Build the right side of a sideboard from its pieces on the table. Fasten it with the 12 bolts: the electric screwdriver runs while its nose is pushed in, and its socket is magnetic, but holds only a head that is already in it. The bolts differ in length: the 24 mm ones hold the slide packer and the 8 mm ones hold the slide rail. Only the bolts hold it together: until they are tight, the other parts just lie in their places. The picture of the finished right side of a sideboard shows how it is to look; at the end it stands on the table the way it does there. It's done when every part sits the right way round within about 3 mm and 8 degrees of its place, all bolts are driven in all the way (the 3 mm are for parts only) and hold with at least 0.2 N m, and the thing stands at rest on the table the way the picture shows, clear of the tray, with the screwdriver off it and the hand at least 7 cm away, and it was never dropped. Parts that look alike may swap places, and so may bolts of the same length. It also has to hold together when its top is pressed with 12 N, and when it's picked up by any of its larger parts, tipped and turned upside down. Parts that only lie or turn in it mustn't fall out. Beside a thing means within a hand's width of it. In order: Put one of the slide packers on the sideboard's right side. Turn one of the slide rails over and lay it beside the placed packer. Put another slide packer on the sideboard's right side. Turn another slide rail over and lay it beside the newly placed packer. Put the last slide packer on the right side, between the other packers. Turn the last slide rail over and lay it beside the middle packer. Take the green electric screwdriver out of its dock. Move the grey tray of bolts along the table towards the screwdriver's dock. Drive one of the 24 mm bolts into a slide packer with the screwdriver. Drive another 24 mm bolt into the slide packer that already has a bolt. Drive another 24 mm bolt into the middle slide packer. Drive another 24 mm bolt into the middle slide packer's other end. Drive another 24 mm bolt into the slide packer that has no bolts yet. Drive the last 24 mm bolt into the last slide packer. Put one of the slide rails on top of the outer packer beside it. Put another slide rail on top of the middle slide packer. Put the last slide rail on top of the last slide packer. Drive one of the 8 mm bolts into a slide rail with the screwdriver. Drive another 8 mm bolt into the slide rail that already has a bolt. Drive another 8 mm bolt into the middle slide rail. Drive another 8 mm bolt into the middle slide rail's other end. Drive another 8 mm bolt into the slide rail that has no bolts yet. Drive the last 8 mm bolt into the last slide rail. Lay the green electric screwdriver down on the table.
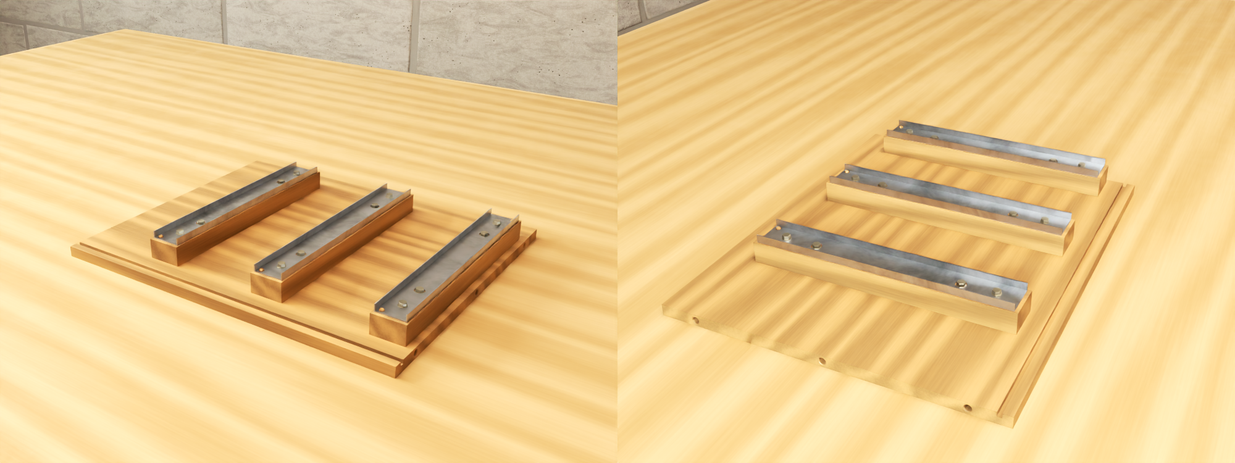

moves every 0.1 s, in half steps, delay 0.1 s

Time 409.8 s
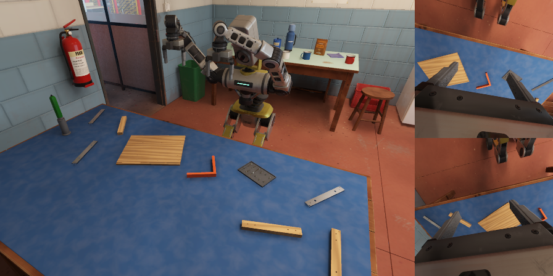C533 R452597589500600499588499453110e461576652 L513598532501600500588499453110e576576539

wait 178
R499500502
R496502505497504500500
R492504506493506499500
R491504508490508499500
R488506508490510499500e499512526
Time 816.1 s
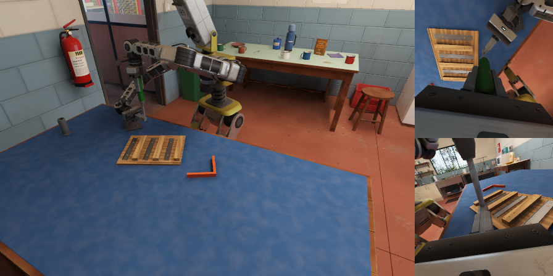C533 R411661542581505442442501419000e392631637 L410617543500600500520500598028e474568511

hold
hold
hold
hold
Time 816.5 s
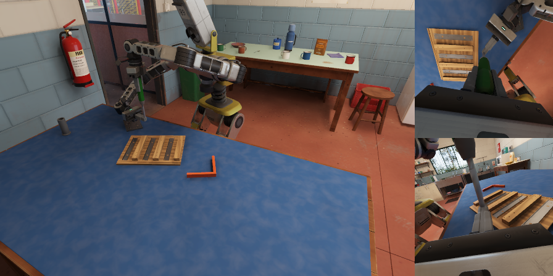C533 R411661542581505442442501419000e392631637 L410617543500600500520500598028e474568511

L500498500
hold
hold
hold
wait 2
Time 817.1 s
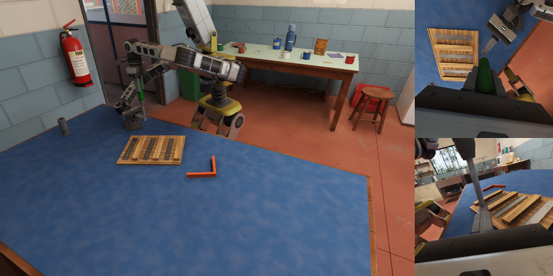C533 R411660542581505442442501419000e392631637 L410617543500600500520500598028e474568511

R500500500500500500514
R500500500499500502512
R493500505
R479498516
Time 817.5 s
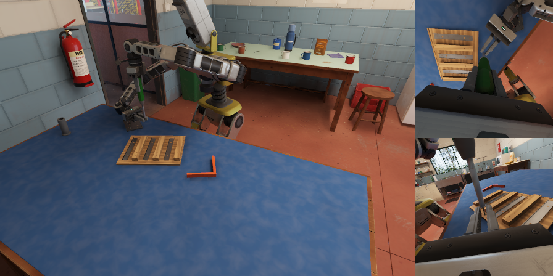C533 R411660542581505442442500419013e392631637 L410617543500600500520500598028e474568511

R464502527502494510500
R460512534504484529500
R462520536504476545500 L510498495
R464524533504470554500 L529502485
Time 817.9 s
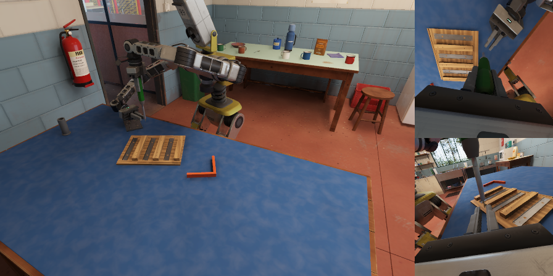C533 R405662548583514447447495416012e390628637 L410617543500600499520500598028e474568511

R467526532504468556500 L550504472
R467524530504470556500 L572510459
R466524531504470556500 L587512453
R464522530504470556500 L592512450
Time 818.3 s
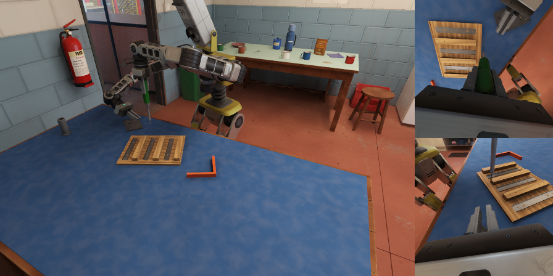C533 R397667555580550466472480406012e387621635 L421619538500600499520501598028e482566500

R461522530506470555504 L594512449
R461520530506470555500e492466506 L591512449
R460520532504470556497 L590512450
R457518529504470556500 L590512450e591506454
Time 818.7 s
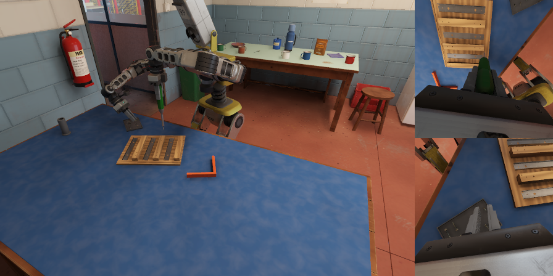C533 R387672562553584487508479402016e384613636 L443622525499600500520500598028e505568482

R455516528504470556500 L581512454
R457514526504470556500 L564510465
R461512524505474549500 L542506478
R469510518504480538500 L518500491
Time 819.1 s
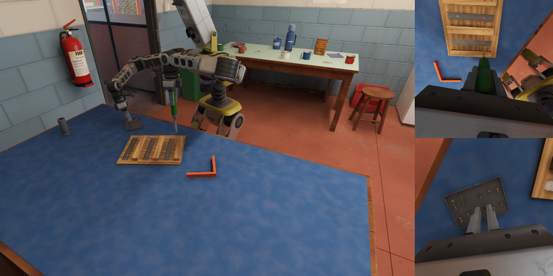C533 R379675568520598497534490406013e384610639 L458625517499600500520500598028e518570477

R481506510502488525500 L504498498
R490502505
R499500502500498503500
R500500500
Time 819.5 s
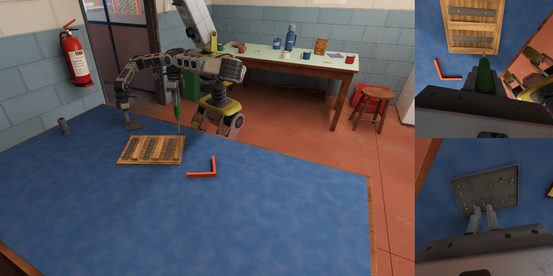C533 R374677570500600499544499410013e385609641 L461625516500600500520500598028e521570476

hold
R500500500
hold
hold
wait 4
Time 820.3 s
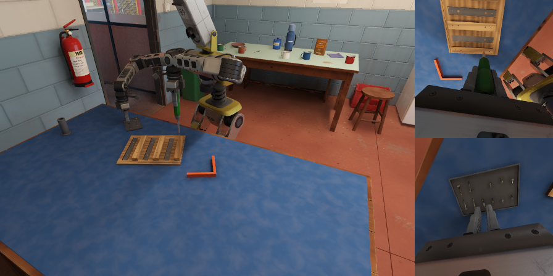C533 R374677570500600500544500410013e385609641 L460625516500600500520500598028e521570476

hold
hold
hold
hold
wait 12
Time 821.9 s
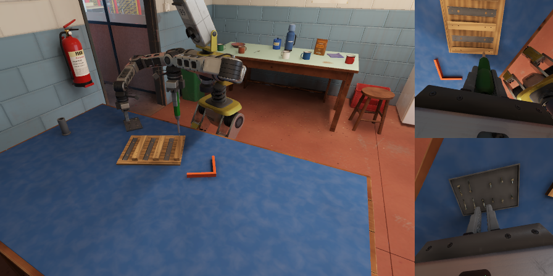C533 R374677570500600500544500410013e385609641 L460625516500600500520500598028e521570476

hold
hold
hold
hold
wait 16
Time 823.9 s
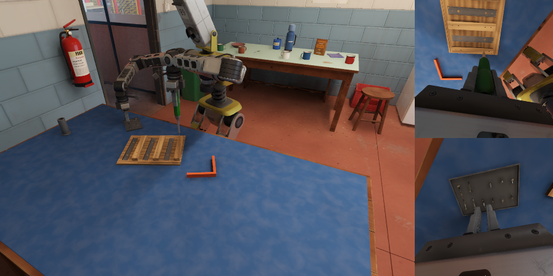C533 R374677570500600500544500410013e385609641 L460625516500600500520500598028e521570476

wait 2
R500500500500500500503
R502508501 L502504501
R504518501500498500496 L506512502
R504524501500496500500 L506518502500498500500
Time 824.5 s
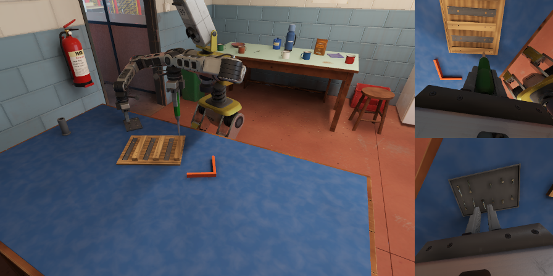C533 R375679570500600500545500411012e385610641 L461627516500600500520500598028e521571476

R502522501 L502518501
R500516500500498500500 L500514500500500500500
R498512499 L500508500
R496508499 L500504500
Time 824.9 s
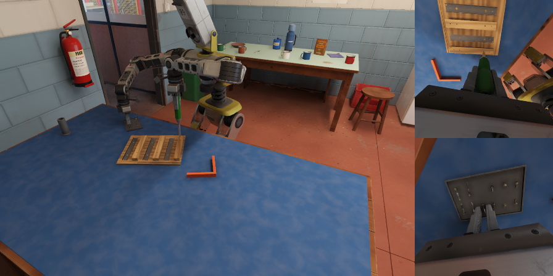C533 R375682570500600500546500411012e385611640 L461630516500600500519500598028e521572476

R494504498500500500495 L500504500
L500506500
L500506500
R503498503 L502506501
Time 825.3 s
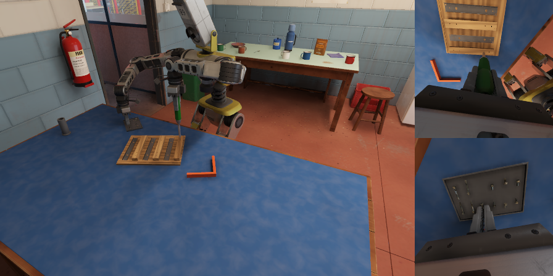C533 R374683570500600500546500411004e385611640 L461631516500600499519501598028e520573475

R506500502 L502506501
R507500504 L500506500
R506502502
R503502503 L500500500
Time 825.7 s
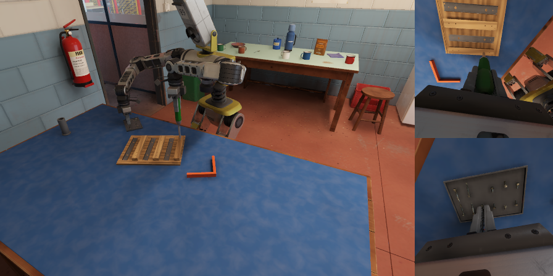C533 R375683570500600500547500412004e385611640 L461633516500600499519501598028e520574475

R503504503
hold
hold
R502502501500500500495
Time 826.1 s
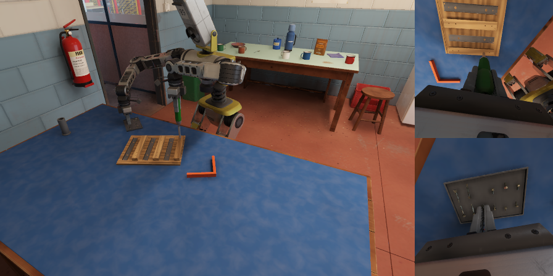C533 R376683571500600500547500411004e385611641 L461633516500600499519501598028e520574475

hold
hold
R500502500
hold
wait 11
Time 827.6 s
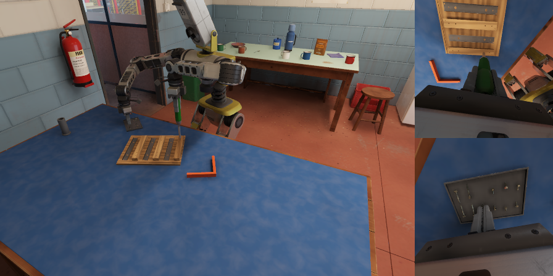C533 R376683571500600500546500411002e385611641 L461633516500600499519501598028e520574475

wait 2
R500490500 L500502500
R500470500 L500506500
R511456493499506489500 L500510500
R527452484498516469500 L500512500
R539462473498526453500 L500510500
